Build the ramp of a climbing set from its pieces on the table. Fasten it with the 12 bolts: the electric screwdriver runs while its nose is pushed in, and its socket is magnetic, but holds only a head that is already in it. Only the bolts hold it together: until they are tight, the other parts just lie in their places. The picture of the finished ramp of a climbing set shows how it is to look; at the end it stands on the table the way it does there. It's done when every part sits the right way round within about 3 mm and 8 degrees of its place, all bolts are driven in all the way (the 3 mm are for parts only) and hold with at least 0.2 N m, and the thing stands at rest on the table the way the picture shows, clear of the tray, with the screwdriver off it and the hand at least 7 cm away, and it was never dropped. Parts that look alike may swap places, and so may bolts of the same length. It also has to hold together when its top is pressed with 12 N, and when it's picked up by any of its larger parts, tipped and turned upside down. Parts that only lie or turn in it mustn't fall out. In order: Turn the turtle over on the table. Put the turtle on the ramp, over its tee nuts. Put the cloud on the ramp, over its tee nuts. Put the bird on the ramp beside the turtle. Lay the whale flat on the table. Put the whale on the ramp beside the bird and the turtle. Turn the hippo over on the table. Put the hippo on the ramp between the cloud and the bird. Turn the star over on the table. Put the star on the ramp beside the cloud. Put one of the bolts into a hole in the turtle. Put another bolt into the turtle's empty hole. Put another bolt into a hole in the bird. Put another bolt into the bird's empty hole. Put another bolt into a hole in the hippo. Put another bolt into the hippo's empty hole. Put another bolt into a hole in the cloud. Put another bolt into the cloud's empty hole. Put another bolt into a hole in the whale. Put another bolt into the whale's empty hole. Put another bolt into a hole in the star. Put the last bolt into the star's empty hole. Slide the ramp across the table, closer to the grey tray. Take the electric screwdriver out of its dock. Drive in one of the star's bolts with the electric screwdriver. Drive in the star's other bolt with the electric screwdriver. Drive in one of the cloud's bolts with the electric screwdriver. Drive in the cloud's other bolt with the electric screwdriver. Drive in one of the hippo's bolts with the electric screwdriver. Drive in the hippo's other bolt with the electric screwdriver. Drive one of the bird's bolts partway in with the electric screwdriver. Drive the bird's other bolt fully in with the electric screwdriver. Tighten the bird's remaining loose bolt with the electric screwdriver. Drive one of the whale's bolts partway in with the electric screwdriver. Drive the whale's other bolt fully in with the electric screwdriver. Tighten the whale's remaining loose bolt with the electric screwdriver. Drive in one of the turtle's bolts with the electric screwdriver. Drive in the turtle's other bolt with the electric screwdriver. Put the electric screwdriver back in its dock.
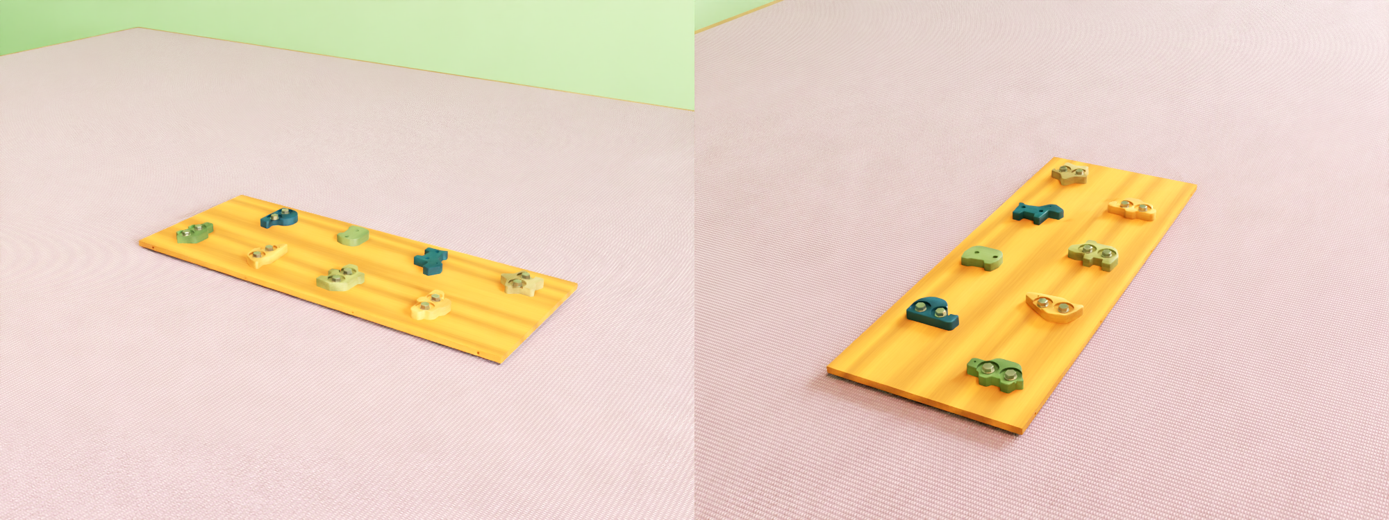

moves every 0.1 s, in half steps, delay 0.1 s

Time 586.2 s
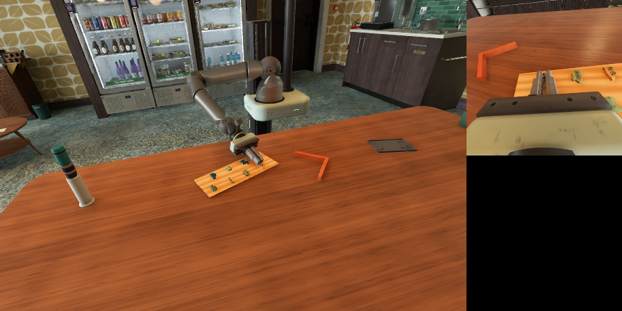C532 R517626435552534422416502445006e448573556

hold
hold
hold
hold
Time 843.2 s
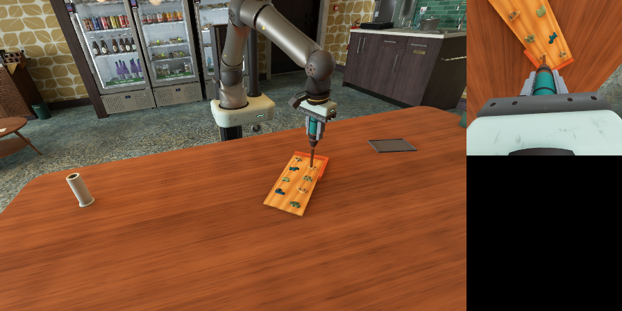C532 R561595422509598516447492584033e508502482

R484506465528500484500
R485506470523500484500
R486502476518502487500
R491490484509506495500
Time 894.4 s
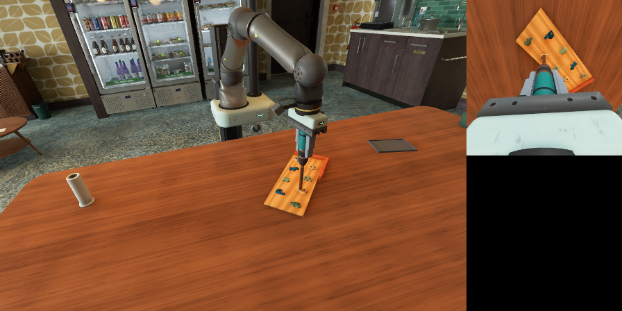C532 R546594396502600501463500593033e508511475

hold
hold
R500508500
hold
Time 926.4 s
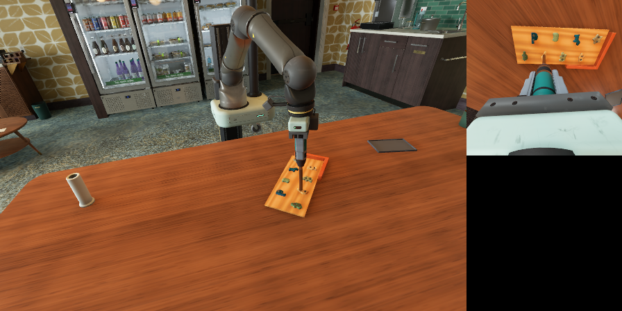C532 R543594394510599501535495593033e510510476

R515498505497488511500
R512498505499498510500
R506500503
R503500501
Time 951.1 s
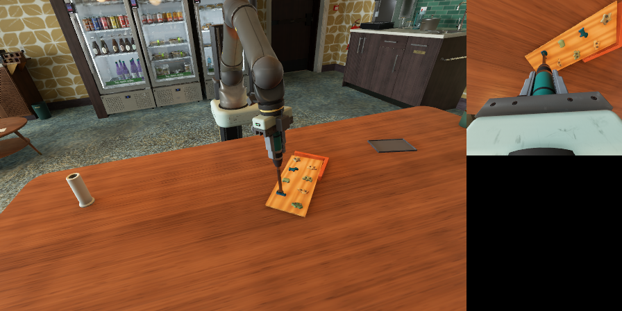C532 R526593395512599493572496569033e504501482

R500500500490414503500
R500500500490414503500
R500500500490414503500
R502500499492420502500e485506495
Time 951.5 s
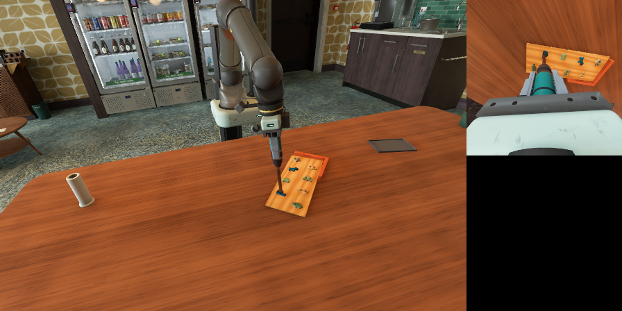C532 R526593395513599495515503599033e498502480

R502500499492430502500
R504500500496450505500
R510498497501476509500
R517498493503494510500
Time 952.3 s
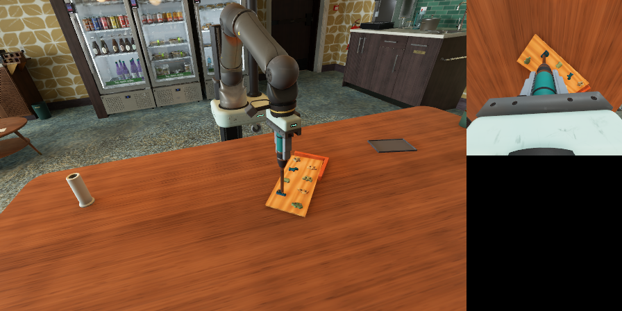C532 R530593394505600501469501595033e501507476

hold
R500504500
R500504500
hold
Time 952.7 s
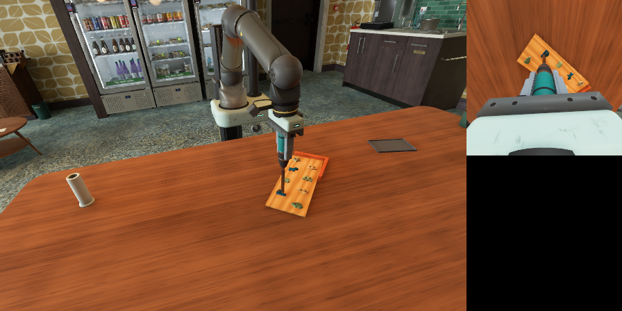C532 R531593393503600501469500595033e502509475

hold
hold
hold
hold
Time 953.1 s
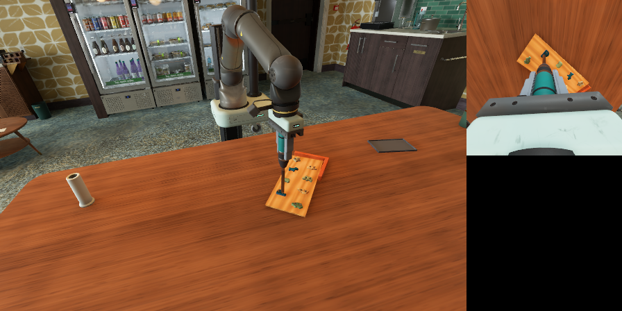C532 R531593393503600501469499595033e502509475

hold
hold
hold
hold
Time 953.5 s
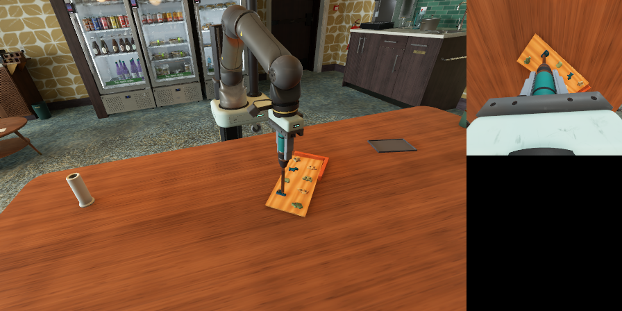C532 R531593393503600501469499595033e502509475

hold
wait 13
R502500499
R502496499500502500500
R502494499501516502500
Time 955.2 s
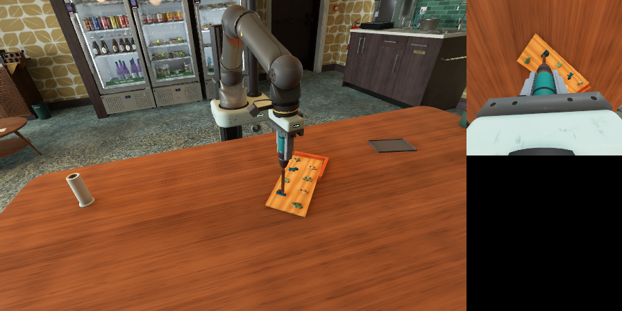C532 R531593393503600502469499595033e503509475

R501494497501534502500
R502496496502554503500
R501498495505572504500
R503500494505580504500
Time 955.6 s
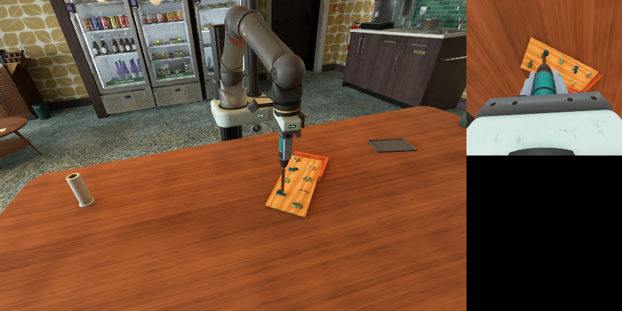C532 R531592392501600502501498600033e505509475

R501500495503582505500
R502498496502582508500
R502498496502582508500
R503500494502582508500
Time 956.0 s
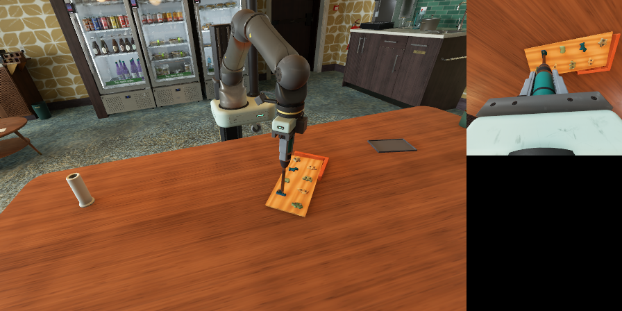C532 R532592391499600505553496584033e510512474

R501500495501582506500
R501500495500582507500
R501498497501582509500
R501498497501568509500
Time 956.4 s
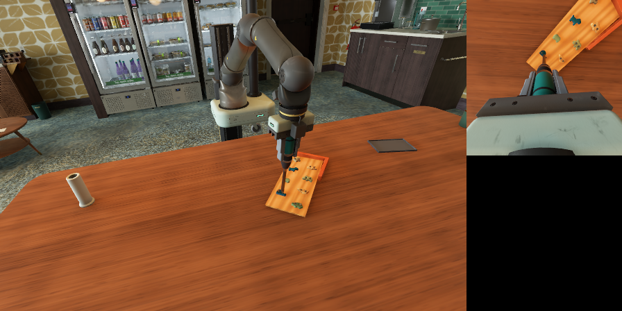C532 R532593390497600506593500536033e515516473

R501500497500550507500
R501504497499528503500
hold
R501502497
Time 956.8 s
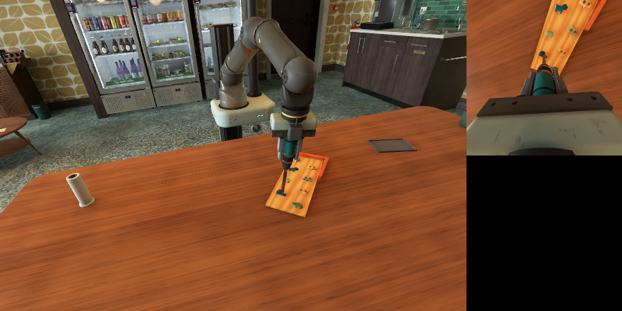C532 R532593390495600508600505498033e518518472

R501502495500494500500
R501502495500492500500
R501500495502492499500
R502500496501488497500
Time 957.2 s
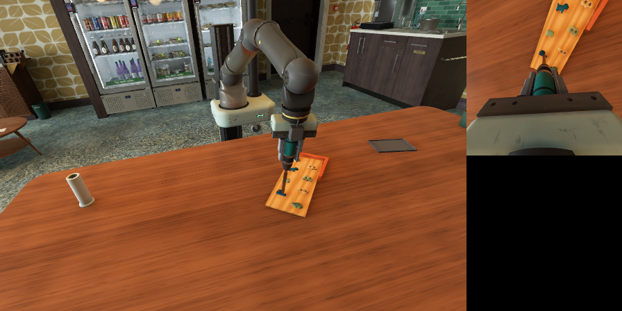C532 R533593389495600508600505501033e518520471

R501500497501478497500
R502500499501456495500
R500500500503434494500
R500500500504422491500
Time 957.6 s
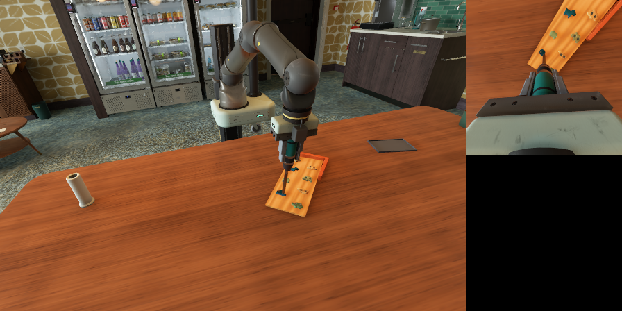C532 R533593388496600509596502527033e517521470

R500500500504420491500
R500500500504418491500
R500500500504418491500
R500500500504418491500
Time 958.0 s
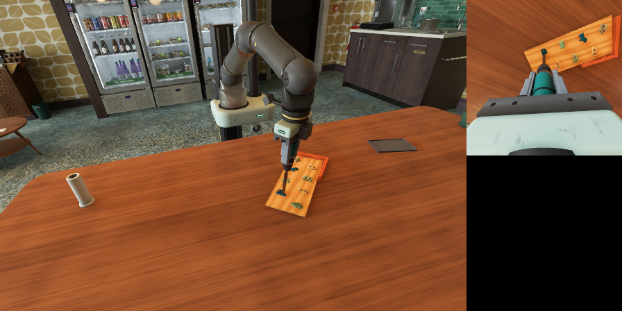C532 R533593388497599510568495573033e513521469

R500500500504418491500
R501500502504418491500
R498500501504418491500
R498500501501430490500
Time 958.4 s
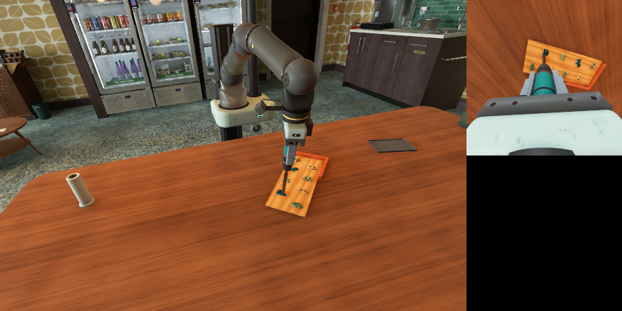C532 R533593388497599512503488599033e510522468

R499500503500446493500
R497500506497468495500
R495498512493490495500
R493498516489500493500
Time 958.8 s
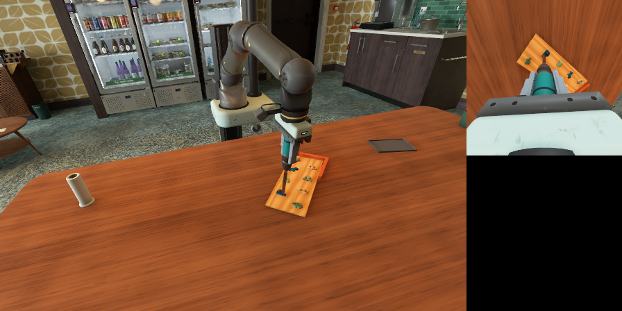C532 R533593389498599510469490595033e508520469

R493498516490500494500
R495500515491500496500
R497502511494500497500
hold
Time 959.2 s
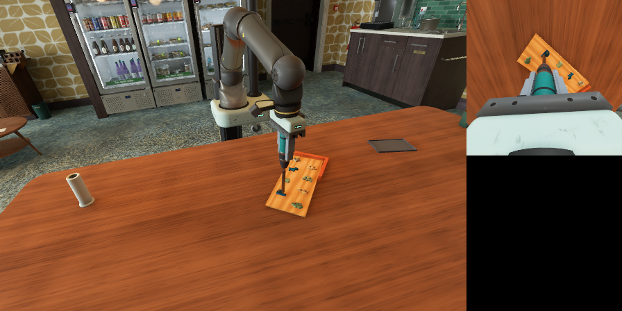C532 R531593392502600503469498595033e504510474

R501504502
hold
hold
R500504500
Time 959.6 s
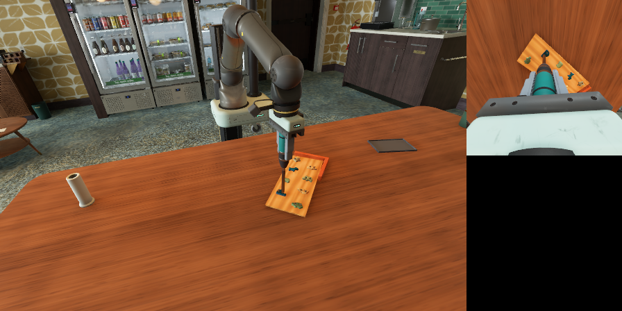C532 R531593393502600501469500595033e503509475

hold
hold
hold
hold
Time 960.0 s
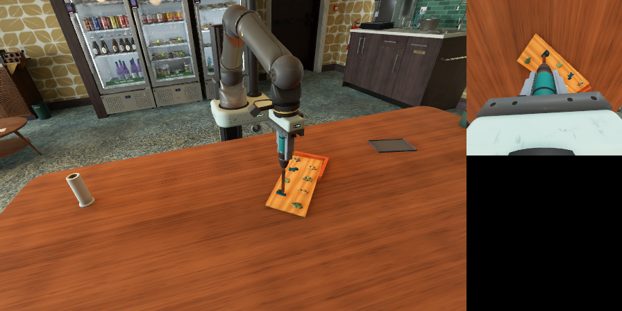C532 R531593393503600501469500595033e503509475

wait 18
R501498502
R501494502500506500500
R500494500502524499500
R498494497503544501500
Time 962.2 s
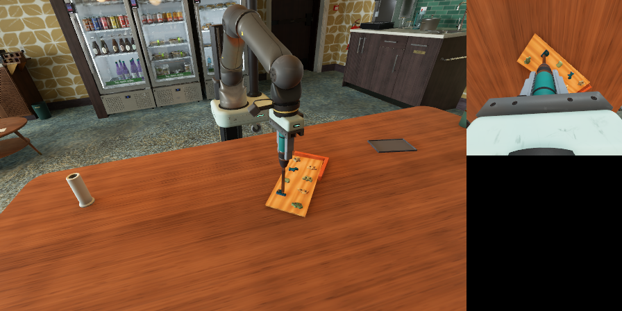C532 R531593393503600501473499596033e503508476

R496498493504566502500
R499498494504580502500
R500498496504584502500
R499498494504584502500
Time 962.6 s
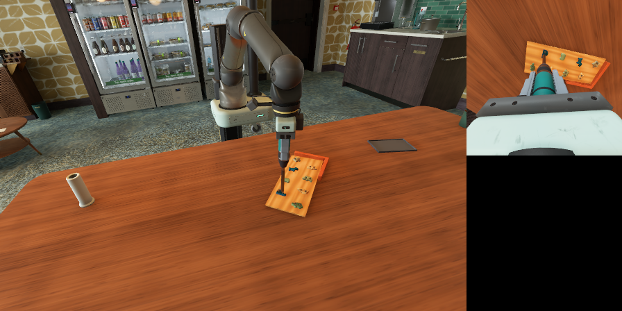C532 R531592392503600503525497597033e506510475

R499498494504586502500
R497498495504586502500
R497498495504586502500
R497500495505586504500
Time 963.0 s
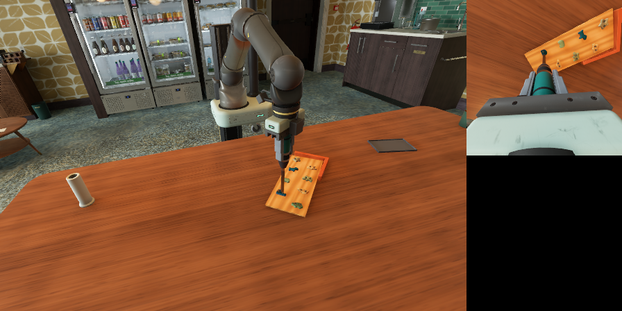C532 R530592391503600504579495561033e510511475

R499500494505584504500
R499498494505578504500
R498500497502554503500
R499502498501528502500
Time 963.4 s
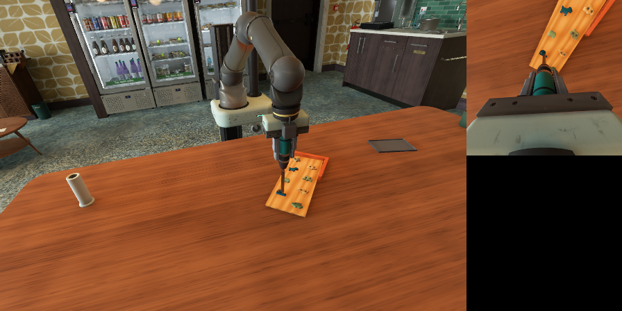C532 R530592390503600506599497510033e514514473

R501502502
R502502503500498500500
R503500505499492498500
R502500503499484498500
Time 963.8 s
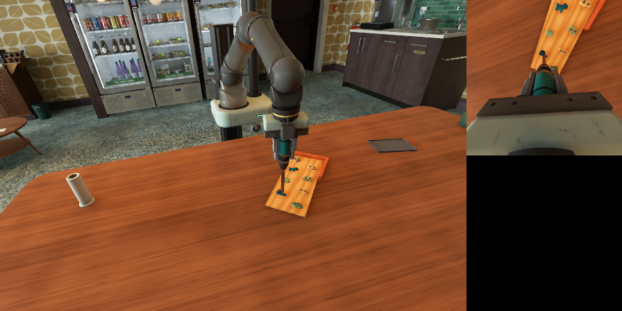C532 R530593390502600505600498499033e514514473

R499500503501466497500
R498498501500446496500
R500498500500430493500
R500496500500420493500
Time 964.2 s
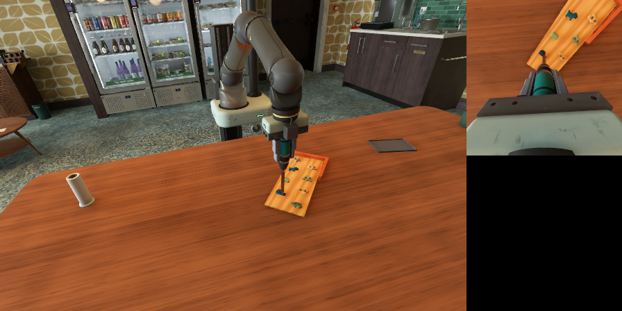C532 R530593390503600506595495531033e513514473

R500498500499416494500
R501498502498416492500
R501498502498416492500
R498500501498414492500
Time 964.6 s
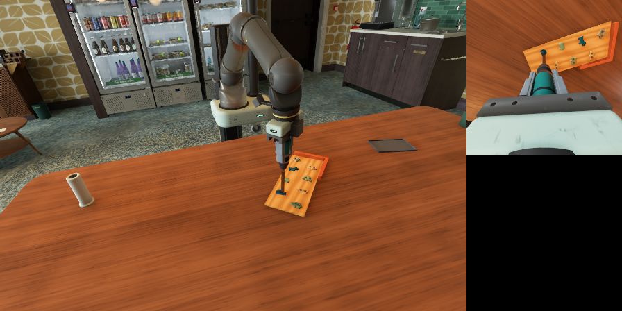C532 R530593390505600508557491581033e508514472

R500500500498414492500
R500498500498416492500
R500498500498422492500
R501498502496432493500
